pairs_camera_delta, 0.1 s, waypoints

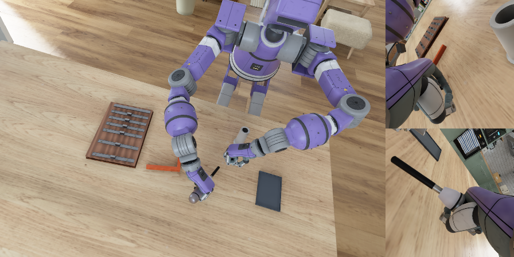R 20 250 904, -25 80 54, 86 44 -26, 0, tips 35 64 102, 20 38 68, 6 37 67, -9 34 62. L 154 144 978, -18 76 62, 93 34 -15, 0, tips 17 -39 106, 19 -52 108, 6 -45 62, -10 -44 56. Base. Camera 902, 13 -58 -81

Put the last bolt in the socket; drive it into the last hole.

R: position x=+0 y=-1 z=-1 rotation rx=+0.1 ry=+0.1 rz=+0.0 thumb thumb_x=-1 thumb_y=+0 thumb_z=+0 index index_x=+1 index_y=+8 index_z=-11 middle middle_x=+0 middle_y=+7 middle_z=-8 ring ring_x=-1 ring_y=+8 ring_z=-7 | L: position x=-30 y=-1 z=+18 rotation rx=-3.5 ry=+3.1 rz=+10.3 thumb thumb_x=+1 thumb_y=-3 thumb_z=-1 index index_x=+1 index_y=+4 index_z=-3 middle middle_x=+0 middle_y=+0 middle_z=+0 ring ring_x=+0 ring_y=+0 ring_z=+0 | base forward=+0 left=+0 turn_left=+0.0
